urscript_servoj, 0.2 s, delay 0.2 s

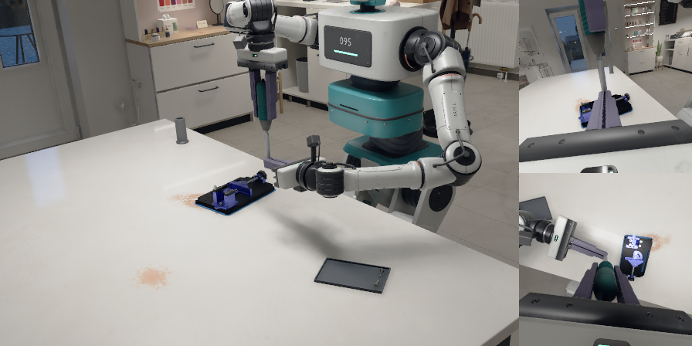R joints 106 2 -85 74 -76 100 58, 450 45 285, 0 0 -100, 26 -96 0, 35. L joints 27 40 -36 89 -52 64 -85, 450 54 152, -1 -99 -13, -100 1 0, 3. Torso joints 339. Base. Camera 1173 1240 703, -46 -80 -38, -85 52 -6
servoj([1.8489, 0.0373, -1.4867, 1.2899, -1.3284, 1.7388, 1.0191]) # right
rq_move(185) # right
servoj([0.4761, 0.6977, -0.6355, 1.5612, -0.9074, 1.1193, -1.4760]) # left
rq_move(250) # left
set_torso([0.339])
set_base([0.000, 0.000, 0.0000])

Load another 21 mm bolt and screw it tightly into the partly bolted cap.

servoj([1.8548, 0.0366, -1.4842, 1.2878, -1.3242, 1.7451, 1.0207]) # right
rq_move(205) # right
servoj([0.4731, 0.6966, -0.6306, 1.5623, -0.8988, 1.1191, -1.4798]) # left
rq_move(255) # left
set_base([0.000, 0.000, -0.0003])
